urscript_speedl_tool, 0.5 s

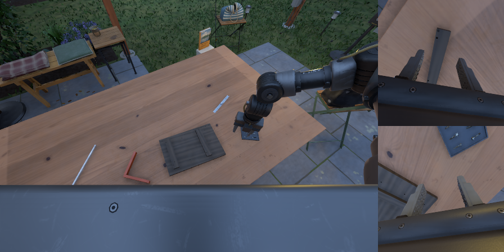R 260 634 333, 1 100 1, 94 -1 -34, 59. L -842 676 41, 0 100 0, 43 0 90, 61. Base. Head 0 60. Camera 747, 0 87 50, 100 0 0

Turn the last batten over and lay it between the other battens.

speedl(in_tool([0.000, 0.000, 0.000, 0.00, 0.00, 0.00]), a=5) # right
rq_move(118) # right
speedl(in_tool([-0.010, -0.005, 0.099, 0.01, 0.00, -0.02]), a=5) # left
rq_move(148) # left
set_base([0.000, 0.000, 0.000])
set_head([0.00, 0.00])
